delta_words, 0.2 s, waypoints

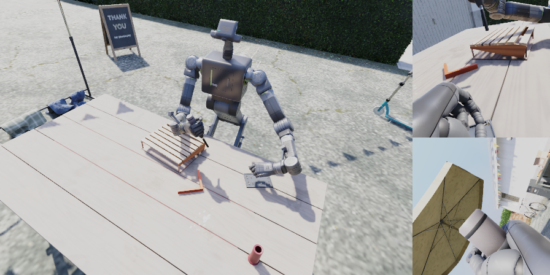R 30 624 869, 85 -52 6, -2 -15 -99, 0, tips 36 63 103, 20 35 72, 5 35 74, -9 29 69, -21 28 68. L 313 896 789, -24 87 43, 97 21 11, 0, tips 18 -41 105, 19 -54 107, 6 -45 63, -10 -43 56, -22 -42 51. Base. Camera 948, 3 65 76, 100 -5 0

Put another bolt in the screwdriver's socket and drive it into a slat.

R right 4 up 1 near 2 tipaway 0t498511493i501511483m501505477r498513480l499512481 L left 28 up 5 away 7 tipaway 13 ccw 11 tipleft 3 open 1t500497498i500503497m500501501r500500500l500500500 B500500500
